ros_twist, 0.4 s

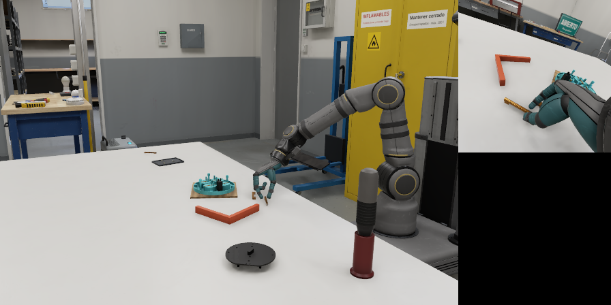R 413 -179 16, 16 41 -90, 92 -38 -1, 4, tips 13 27 105, 13 51 106, 5 37 63. Base. Camera 998 905 448, -38 -89 -23, -92 40 -1

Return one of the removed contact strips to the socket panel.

twist: {linear: {x: -0.001, y: 0.001, z: -0.004}, angular: {x: 0.00, y: 0.00, z: 0.00}}
gripper: {position: 0.000}
thumb: {thumb_x: 0.000, thumb_y: 0.004, thumb_z: -0.001}
index: {index_x: -0.001, index_y: -0.004, index_z: -0.001}
middle: {middle_x: 0.000, middle_y: 0.000, middle_z: 0.000}
cmd_vel: {linear: {x: 0.000, y: 0.000}, angular: {z: 0.000}}
